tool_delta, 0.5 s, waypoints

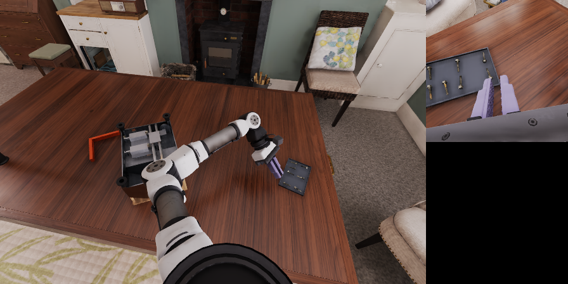R 244 628 407, 52 66 -54, -61 -16 -78, 12. Base. Head 11 48. Camera 683, 0 74 67, 100 0 0

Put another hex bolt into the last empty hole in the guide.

R517477539502514501500 B500500500
